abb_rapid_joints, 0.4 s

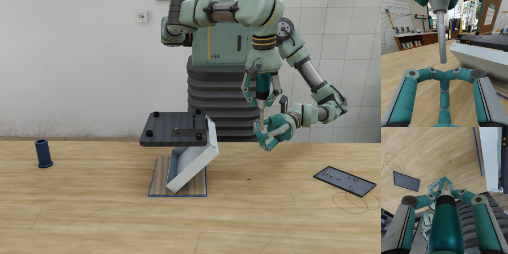R joints 104 -6 -99 49 -100 113 -18, 551 78 253, -15 9 -99, -82 -56 7, 23, tips 0 -19 146, 21 11 146, -12 9 146. L joints 20 38 -39 114 -147 17 -61, 542 79 131, 71 -70 -6, -60 -64 48, 0, tips 0 7 132, 6 -3 131, -6 -3 132. Torso joints 322. Base. Camera 1416 -90 515, -93 -4 -37, -4 100 -1
T_ROB_R: MoveAbsJ [104.2,-5.6,-98.6,48.7,-100.3,113.1,-17.5], vmax, fine, tool0;
T_ROB_R: g_MoveTo 22.7;
T_ROB_R: Set_thumb [0.0,-19.1,145.8];
T_ROB_R: Set_index [21.0,10.5,146.5];
T_ROB_R: Set_middle [-12.5,9.1,146.0];
T_ROB_L: MoveAbsJ [19.7,38.2,-39.3,113.9,-147.0,17.5,-60.8], vmax, fine, tool0;
T_ROB_L: g_MoveTo 0.0;
T_ROB_L: Set_thumb [0.0,7.0,132.2];
T_ROB_L: Set_index [5.7,-3.2,131.5];
T_ROB_L: Set_middle [-6.0,-3.0,131.9];
Set_torso [322.1];
Set_base [0.0,0.0,0.0];

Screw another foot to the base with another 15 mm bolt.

T_ROB_R: MoveAbsJ [105.3,-5.0,-98.7,48.8,-100.1,114.2,-18.2], vmax, fine, tool0;
T_ROB_R: g_MoveTo 7.7;
T_ROB_R: Set_thumb [0.0,6.1,130.6];
T_ROB_R: Set_index [-12.0,-8.6,123.4];
T_ROB_R: Set_middle [17.2,-8.1,121.0];
T_ROB_L: MoveAbsJ [18.4,39.9,-39.1,114.6,-145.9,15.8,-60.8], vmax, fine, tool0;
T_ROB_L: Set_thumb [0.0,2.3,128.8];
T_ROB_L: Set_index [0.3,0.0,127.8];
T_ROB_L: Set_middle [0.1,-0.3,127.5];
Set_base [0.0,-0.1,0.0];
